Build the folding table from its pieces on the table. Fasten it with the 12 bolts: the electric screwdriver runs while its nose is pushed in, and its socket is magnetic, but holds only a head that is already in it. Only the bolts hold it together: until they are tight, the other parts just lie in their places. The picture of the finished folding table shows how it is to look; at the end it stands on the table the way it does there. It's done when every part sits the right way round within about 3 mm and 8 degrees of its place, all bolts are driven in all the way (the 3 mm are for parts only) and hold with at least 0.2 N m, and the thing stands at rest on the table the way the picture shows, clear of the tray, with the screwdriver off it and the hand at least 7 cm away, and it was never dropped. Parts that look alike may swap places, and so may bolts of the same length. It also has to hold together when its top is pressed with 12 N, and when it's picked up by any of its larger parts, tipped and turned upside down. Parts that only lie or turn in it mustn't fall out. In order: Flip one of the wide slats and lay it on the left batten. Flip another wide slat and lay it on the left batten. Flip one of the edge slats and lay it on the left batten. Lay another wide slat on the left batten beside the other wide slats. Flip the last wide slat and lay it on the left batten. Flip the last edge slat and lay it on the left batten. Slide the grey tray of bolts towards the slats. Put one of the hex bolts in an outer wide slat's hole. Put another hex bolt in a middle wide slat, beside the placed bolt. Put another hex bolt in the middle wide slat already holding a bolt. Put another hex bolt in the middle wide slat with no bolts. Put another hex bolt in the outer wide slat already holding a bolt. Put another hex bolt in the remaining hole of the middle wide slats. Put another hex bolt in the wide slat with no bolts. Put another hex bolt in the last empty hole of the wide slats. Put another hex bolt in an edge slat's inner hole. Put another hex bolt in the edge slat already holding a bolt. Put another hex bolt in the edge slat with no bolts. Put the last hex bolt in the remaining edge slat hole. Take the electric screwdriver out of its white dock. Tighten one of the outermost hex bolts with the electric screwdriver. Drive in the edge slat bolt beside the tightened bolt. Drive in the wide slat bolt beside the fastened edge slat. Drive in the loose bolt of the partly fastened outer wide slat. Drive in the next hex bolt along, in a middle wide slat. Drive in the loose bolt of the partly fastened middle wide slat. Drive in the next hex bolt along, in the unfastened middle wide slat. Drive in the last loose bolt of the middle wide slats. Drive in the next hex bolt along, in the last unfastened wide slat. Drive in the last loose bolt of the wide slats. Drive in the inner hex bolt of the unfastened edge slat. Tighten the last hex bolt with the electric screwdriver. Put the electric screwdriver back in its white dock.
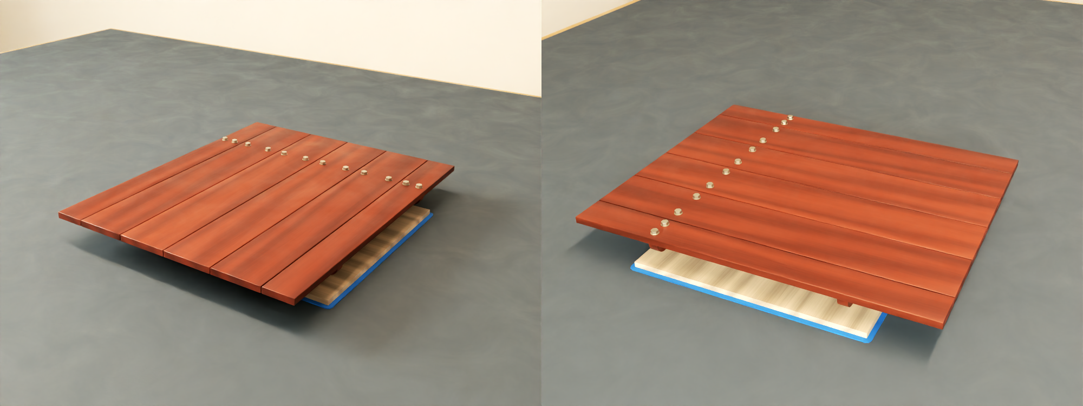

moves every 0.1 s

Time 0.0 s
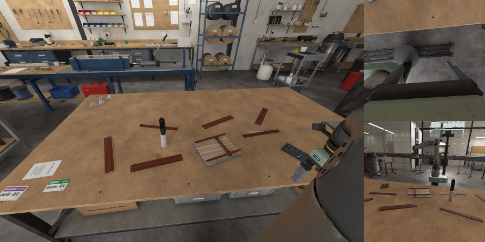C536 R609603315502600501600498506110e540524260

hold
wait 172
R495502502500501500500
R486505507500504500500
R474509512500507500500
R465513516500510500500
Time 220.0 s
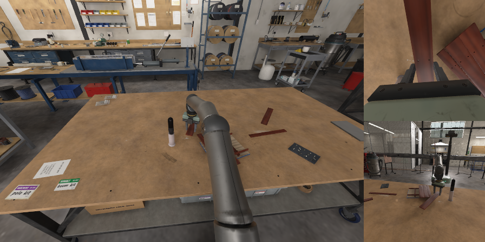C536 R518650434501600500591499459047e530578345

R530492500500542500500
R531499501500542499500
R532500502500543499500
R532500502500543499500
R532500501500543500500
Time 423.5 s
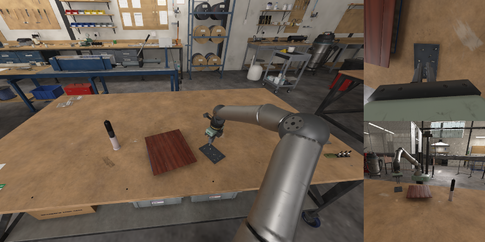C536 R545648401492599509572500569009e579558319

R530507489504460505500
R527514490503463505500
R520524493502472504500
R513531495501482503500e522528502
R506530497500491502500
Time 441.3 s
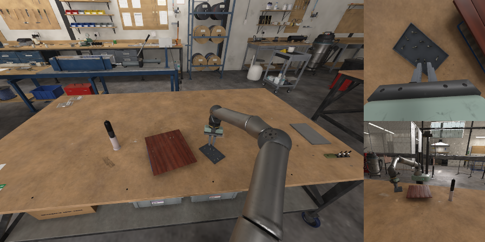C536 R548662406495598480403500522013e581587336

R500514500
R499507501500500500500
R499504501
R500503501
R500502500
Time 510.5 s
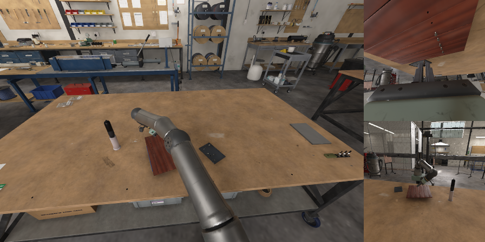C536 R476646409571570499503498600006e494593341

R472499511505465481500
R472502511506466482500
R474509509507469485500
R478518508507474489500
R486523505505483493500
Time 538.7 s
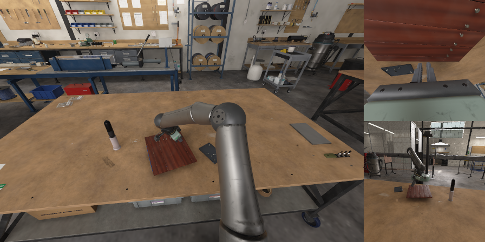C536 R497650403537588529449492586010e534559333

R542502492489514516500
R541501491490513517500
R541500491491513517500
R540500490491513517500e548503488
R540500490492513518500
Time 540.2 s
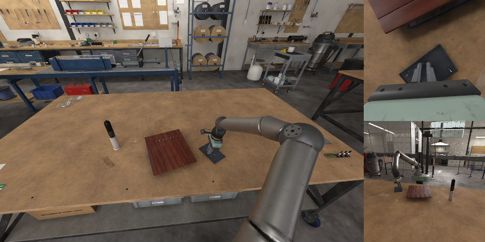C536 R542666396479598500499500600010e586570323

R500504501
R500503501
R500502500
R500502500
R500503500
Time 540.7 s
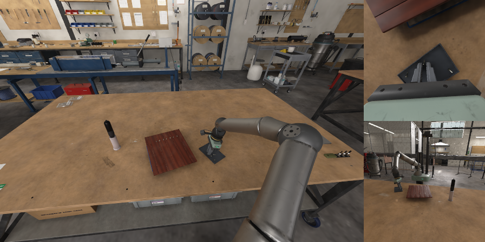C536 R542667396479598500499500600010e586571324

R500503501
R500503500
R500502500
hold
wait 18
R500501500500500500490
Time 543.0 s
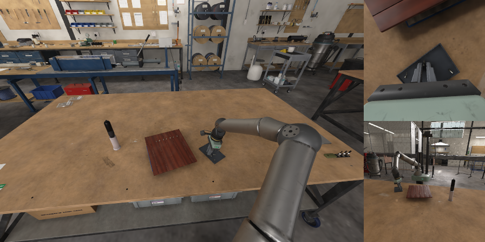C536 R542668396480598500499500600010e586572324

hold
hold
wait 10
R500499500
R500490500
R499477500
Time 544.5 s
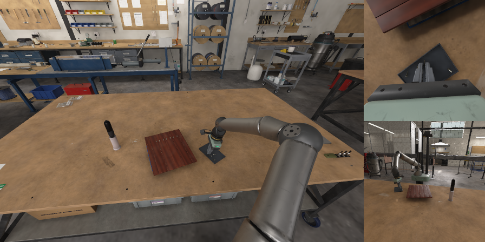C536 R542665396479598500499500600006e586571323

R495464501500498498500
R490458503500496495500
R479462504501493490500
R471471506502490486500
R465484509503488484500
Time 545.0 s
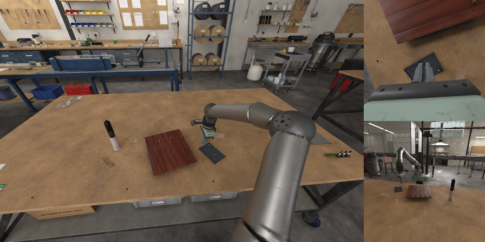C536 R530646398496600501486499599006e574559322

R462494510503488483500e457496518
R460498510504488482500
R460498509506487483500
R459498508507487483500
R459498508507487483500
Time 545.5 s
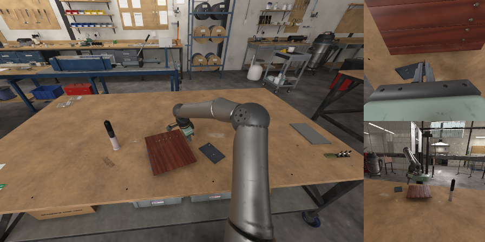C536 R507646402527595513462498593006e549558331

R459499507508487484500e457505509
R460499506509487484500
R460498507510486484500
R458498508511486485500
R459498507512487485500
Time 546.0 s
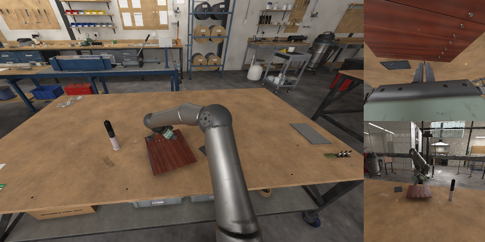C536 R484646404547579539439497580006e525561334

R457498505512487486500e460511501
R455498505513486486500
R456500506514486487500
R455501506515486488500
R457503506515486488500e464519497
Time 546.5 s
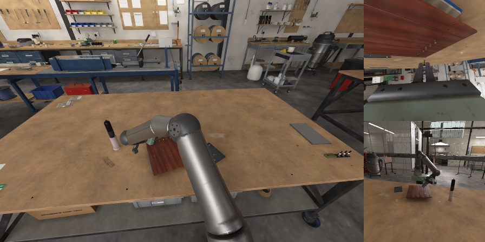C536 R460647406550553569420497560006e502568333

R461511505514487490500
R469520503512489493500
R481523501508493496500
R492523500504497498500
R498516500
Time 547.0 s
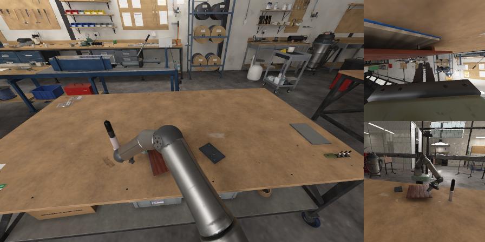C536 R449658407544536582413497549006e489580333

R500509500
R501504500
R501503500
R501502500
R501502500
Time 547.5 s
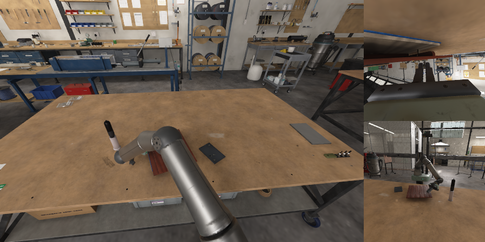C536 R449661407544536582413497549006e488582333

R501502501
R500503500
R500504500
R500505500
hold
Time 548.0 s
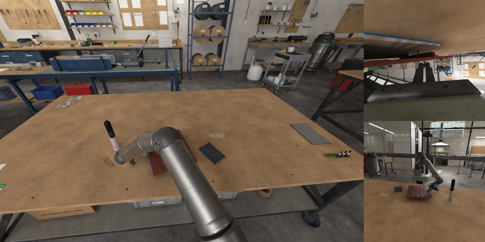C536 R449661407544535582413496549006e488583334

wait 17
R500503500
hold
R499503501
hold
hold
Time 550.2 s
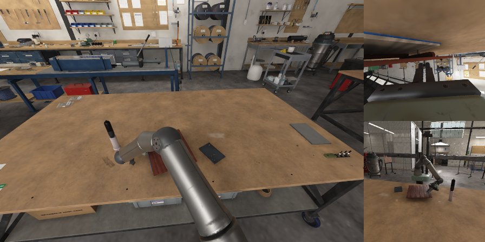C536 R449661407545535582413497549006e488583334

R500504501
hold
R500505501
hold
hold
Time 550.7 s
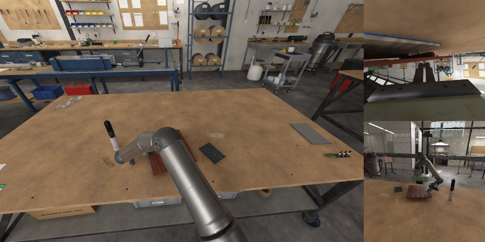C536 R449661407545535582413496549006e487583334

hold
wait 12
R501504501
R501503501
R501502501
R501502502
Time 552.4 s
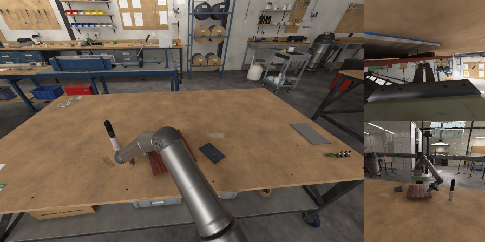C536 R449661407544536582413496548006e488582333

hold
hold
R501503501
R501504501
hold
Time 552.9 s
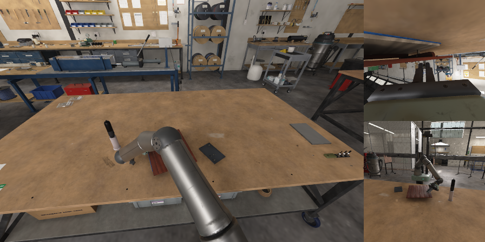C536 R449661408544536582413496548006e488583334

hold
hold
hold
hold
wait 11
R501503501
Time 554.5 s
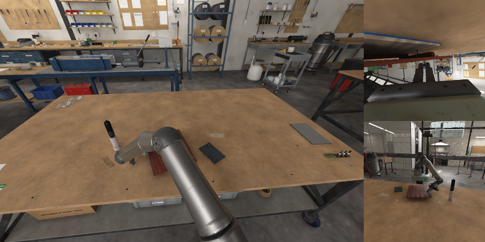C536 R449661408544535582413496549006e488583334

R501500501e504501503
R501498501
hold
R500499499
hold
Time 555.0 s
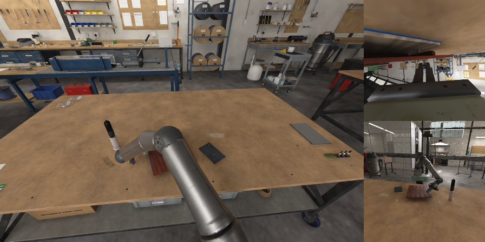C536 R449660408544536582413497549006e489582334

hold
R500501500
R500502500
R500503500
R500503500
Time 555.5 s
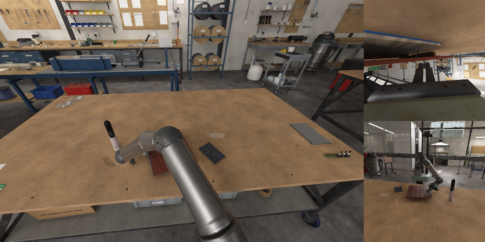C536 R449661408544536582413496549006e489582334

R500504500
R500505500
hold
hold
hold
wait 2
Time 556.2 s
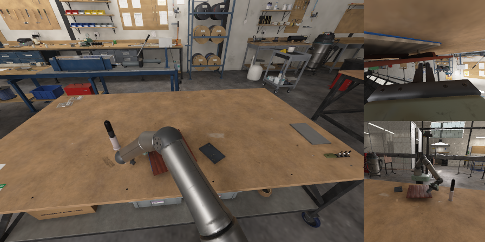C536 R449661408544535583413496549006e488583334

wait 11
R501503500
R501502500
R500502499
hold
hold
R499503499
R499504499
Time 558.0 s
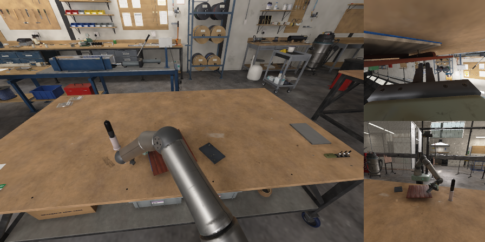C536 R449661407544535582413496549006e488583334

hold
hold
hold
hold
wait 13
R499502499
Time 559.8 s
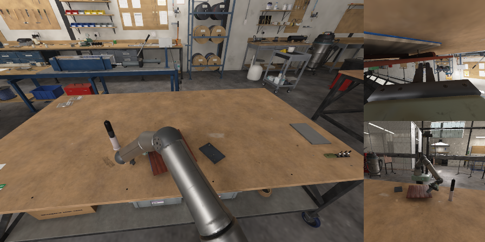C536 R449661407545535582413496549006e488583334

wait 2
R500500499
R500500499
hold
R500501499
R500502499
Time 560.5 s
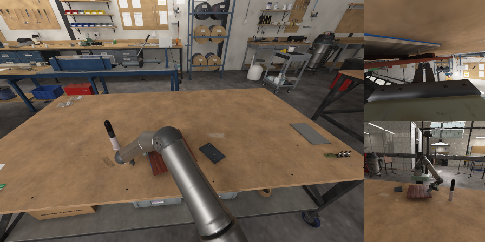C536 R449661407544536582413496548006e488583334

hold
hold
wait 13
R500500499499500500514
R500500499499500500507
hold
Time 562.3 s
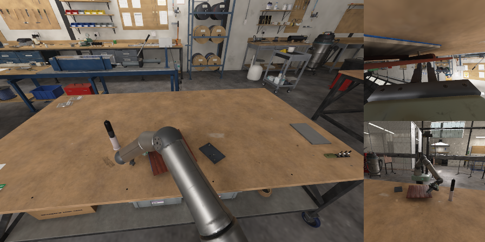C536 R449662407544537582413497548013e488583334

hold
hold
hold
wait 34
R500494500500501500500
R501483500500502500500
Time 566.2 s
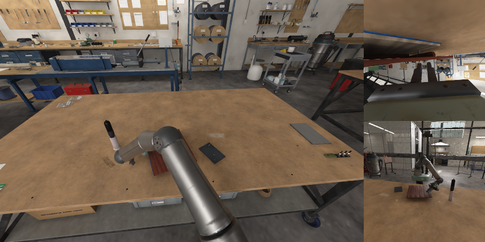C536 R449660407545537581413497549013e488582334

R509478500497509502500
R523480500493522505500
R532487501490532509496e508510510
R534495500490535511500
R536499500491537512500
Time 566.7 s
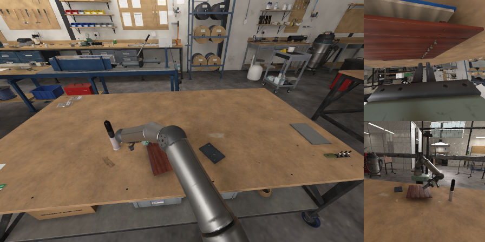C536 R462651409570555545448497585008e492584336

R535500500493537513500
R536501501495537514500
R537500500498537514500e519522516
R535500499500536514500
R534500500501535514500
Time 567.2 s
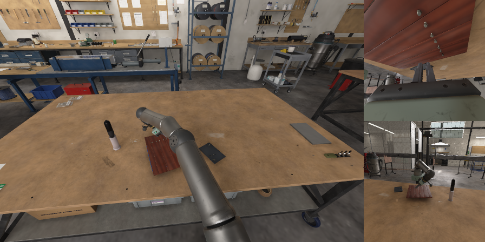C536 R481650412564576492516497599008e500595344

R533499500503535514500
R533500500505535514500
R534499500507535512500
R534500500509535511500
R533500501510535510500e560476499
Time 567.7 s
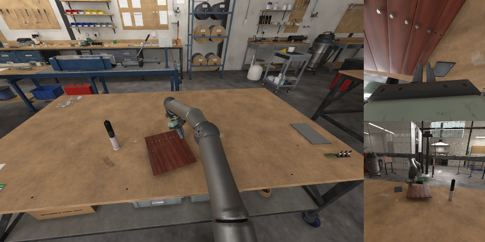C536 R501649414530591471575497567008e524589349

R533500502511535510500
R533501502513535508500
R534500500514535506500
R534500500515536504500
R534500500515537502500
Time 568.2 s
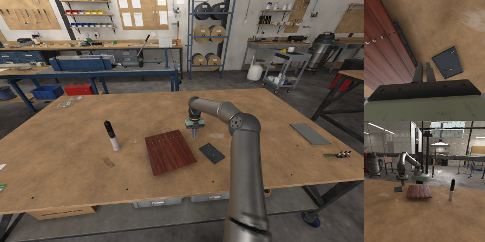C536 R522649414502599486600498504008e553574341

R533500501515537499500e526471473
R534500502515537497500
R536504501514536496500
R536508501513535494500
R531517501511530493500
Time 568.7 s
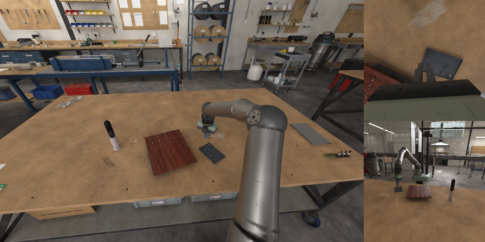C536 R540650413507599509583499444008e560559329

R520527499508521494500
R511531499504512496500
R505528500502505498500
R502521499e501509507
R500512499500501500500
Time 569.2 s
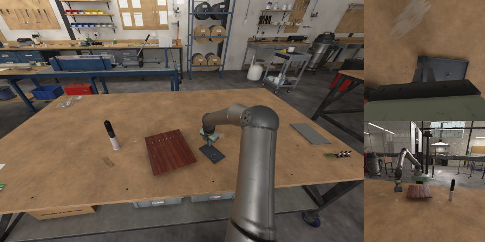C536 R546664412515598514569500427008e557560331

R500506500
R499504501
R500503500
R500502500
R500502500
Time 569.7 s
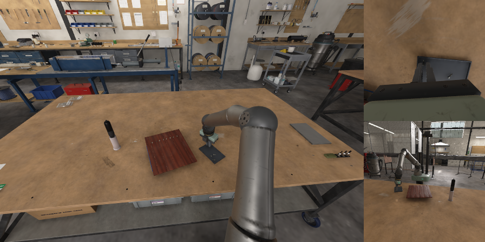C536 R546667412515598514568500427008e557562332

R499503501
R500503500
R500503500
R500502499
hold
hold
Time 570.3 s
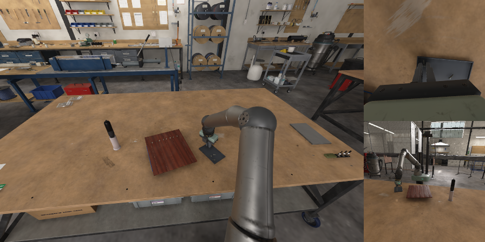C536 R546668412515598514568500427008e556562333

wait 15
R500500500500500500492
hold
hold
hold
hold
hold
hold
hold
hold
hold
hold
hold
hold
hold
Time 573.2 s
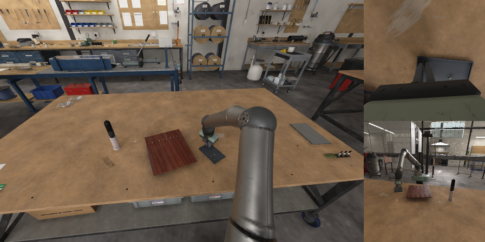C536 R546668412515598514568500427006e556562333

R500491501
R499479501
R496465502498502502500
R492457502495505505500
R484460505492510510500e505502500
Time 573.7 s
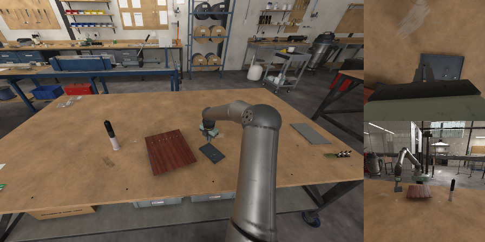C536 R544654413512599510565500424006e556558329

R476470508488515515500
R470483510486518519500
R466492510486520522500
R465498511487521523500
R466499512489521524500
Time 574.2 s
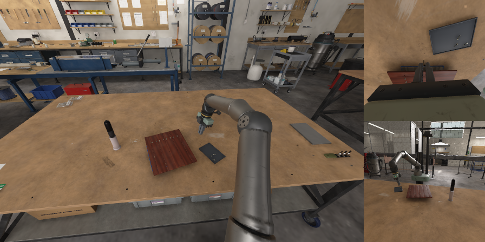C536 R530645419476596488537498407006e558571338

R466499512492521526500
R468499512494521526500e523521503
R469500511496522526500
R468500510498522527500
R468500509501521527500
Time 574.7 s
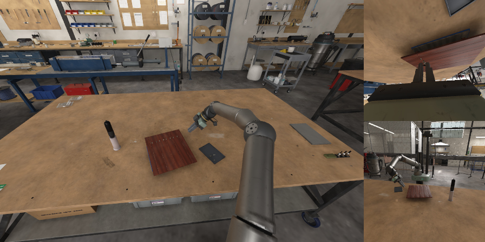C536 R514647424430572498499496400006e570582340

R468501510503521527500
R471508509504520525500
R476517508504517521500
R484523505504512514500
R493525501502506506500
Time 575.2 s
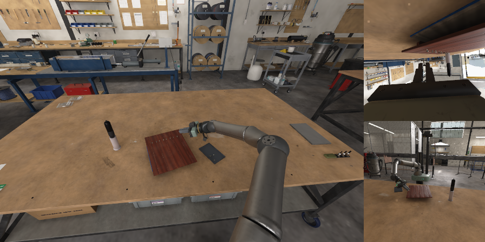C536 R500655427412538527469496405006e585598337

R498519499501502502500
R499510500
R500505500
hold
R500502500
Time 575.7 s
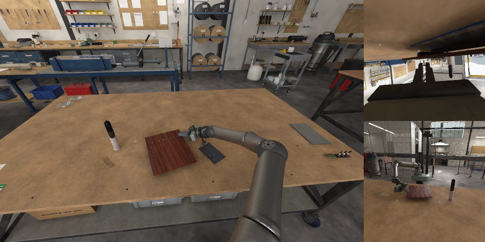C536 R500660427411536529468496405006e586603338

R500502500
R500502499
R500502499
R500503500
R500504501
